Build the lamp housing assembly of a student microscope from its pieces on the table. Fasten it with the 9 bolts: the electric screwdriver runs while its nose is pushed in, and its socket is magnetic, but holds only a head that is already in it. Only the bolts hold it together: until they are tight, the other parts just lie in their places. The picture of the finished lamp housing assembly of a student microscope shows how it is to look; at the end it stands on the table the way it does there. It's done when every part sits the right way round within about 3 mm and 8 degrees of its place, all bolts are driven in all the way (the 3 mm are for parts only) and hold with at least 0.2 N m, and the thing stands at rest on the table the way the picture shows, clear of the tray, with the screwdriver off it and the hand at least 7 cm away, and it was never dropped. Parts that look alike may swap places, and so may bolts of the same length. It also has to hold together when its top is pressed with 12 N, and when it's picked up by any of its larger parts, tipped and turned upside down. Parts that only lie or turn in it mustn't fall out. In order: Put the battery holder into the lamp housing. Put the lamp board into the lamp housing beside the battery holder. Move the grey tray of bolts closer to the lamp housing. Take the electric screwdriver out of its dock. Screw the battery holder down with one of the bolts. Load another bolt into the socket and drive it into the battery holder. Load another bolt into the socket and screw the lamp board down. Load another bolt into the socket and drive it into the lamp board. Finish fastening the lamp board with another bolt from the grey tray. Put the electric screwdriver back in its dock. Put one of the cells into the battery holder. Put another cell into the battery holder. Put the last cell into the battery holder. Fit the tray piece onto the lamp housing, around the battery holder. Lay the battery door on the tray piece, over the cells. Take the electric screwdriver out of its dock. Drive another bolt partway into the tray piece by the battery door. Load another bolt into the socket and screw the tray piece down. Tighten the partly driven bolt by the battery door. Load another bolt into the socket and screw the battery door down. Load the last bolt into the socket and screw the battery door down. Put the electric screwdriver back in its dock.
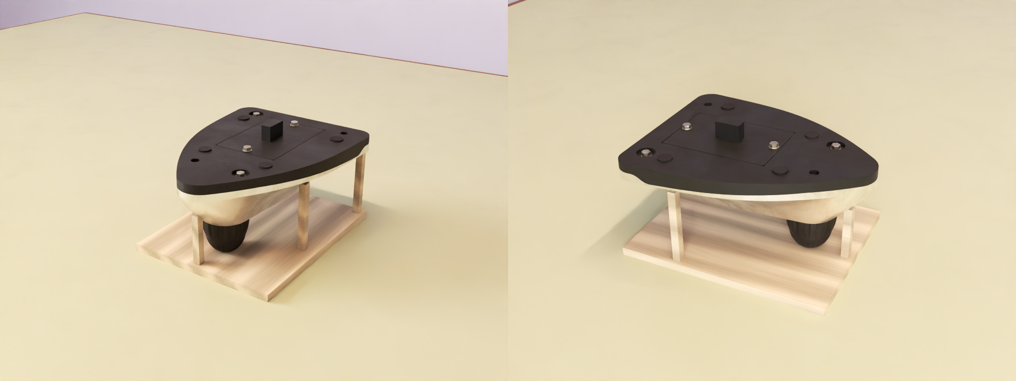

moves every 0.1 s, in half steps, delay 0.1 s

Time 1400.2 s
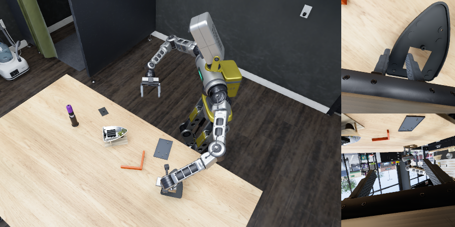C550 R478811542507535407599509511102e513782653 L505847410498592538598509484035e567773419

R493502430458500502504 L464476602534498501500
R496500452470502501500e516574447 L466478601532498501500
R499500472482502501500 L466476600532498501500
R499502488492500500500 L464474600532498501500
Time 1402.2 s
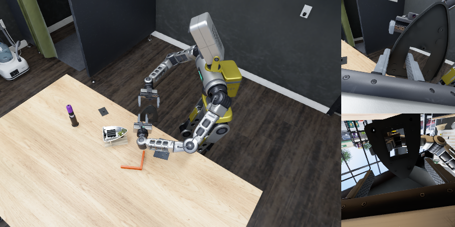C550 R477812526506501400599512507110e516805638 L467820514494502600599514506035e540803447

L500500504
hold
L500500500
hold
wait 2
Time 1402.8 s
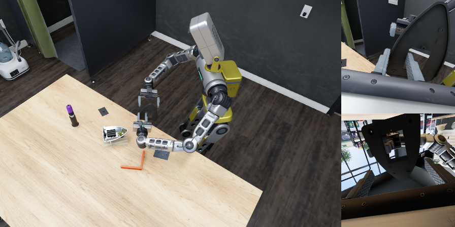C550 R477812526507501400599512507110e516805638 L466820516494500600599513506035e539805449

R500500502 L500500502 B499500496
R498500510500502500500 L496500510500502500500 B497500486
R497500522500506500500 L495500524500504500500 B493500474
R495500532500510500500 L494498536500508500500 B490500464
R497498534500510500500 L496498538500510500500 B488501454
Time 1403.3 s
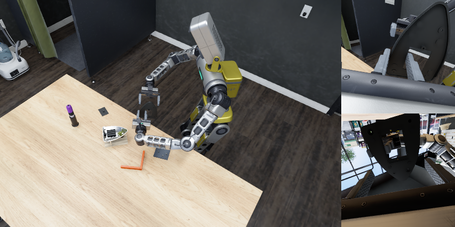C550 R477812532500501400599512500110e522805643 L466820523499500600599513501035e535805453

R497498532500508500500 L496500536500508500500 B486501445
R499500530500508500500 L497502534500508500500 B485501437
R503500530498508500500 L499498534500508500500 B483501431
R503502526498506500500 L501498528498506500500 B482501427
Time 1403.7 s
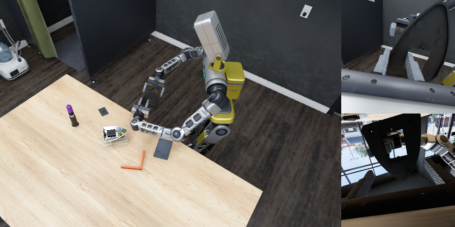C550 R482812558477501403597512477110e550803656 L469820551523500597597513477035e522805470

R503498518500504500500 L503500520 B481501425
R502498512500504500500 L503500514500502500500 B481501424
L502500508 B481502424
B481502427
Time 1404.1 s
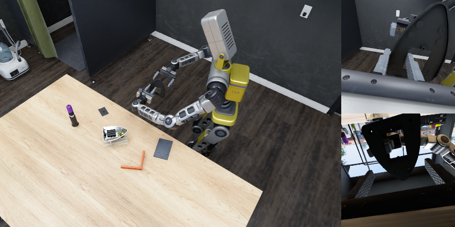C550 R495812582455501411589512455110e589803663 L481820579545501589589513456035e512804491

R498500494500498500500 L498500494 B483501432
R496500490 L493500486500498500500 B485500437
R491502486500496500500 L489500482500496500500 B486501444
R487500481500494500500 L489500478500494500500 B488501454
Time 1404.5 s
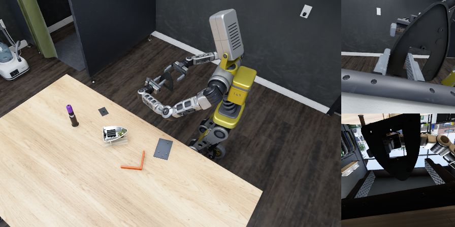C550 R514812602435501424575512435110e620803659 L500820602565500576575513435035e509804507

R485498477500492500500 L485500473500492500500 B491500464
R481500475500492500500 L481500471500492500500 B494500474
R479502475500492500500 L479500469500492500500 B496500485
R479500469502490500500 L479500467502490498500e496498458 B500500495
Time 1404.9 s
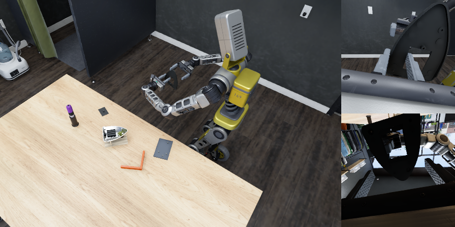C550 R522812606430500429571512430110e631804653 L507820607570501572571514431035e509805509

R481500473502492500500 L481502469500490498500 B507500500
R485500483500494500500 L485500477500494500500 B517500501
R492502490 L492500488 B527500500
L496502498 B535500499
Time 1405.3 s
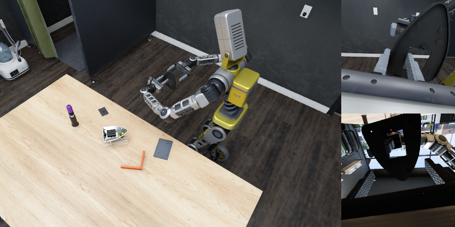C550 R516812602434501425574513434110e623805654 L501820603565500576575514435035e506805503

B543500499
L498500500 B550500500
B556500500
B561500500
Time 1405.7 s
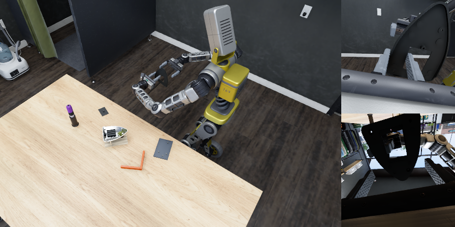C550 R500812612434501425574513434110e608806664 L486820613566500575575514435035e491805514

R500500500500498500500 L500500500 B565500500
B567500500
B567500500
B566500500
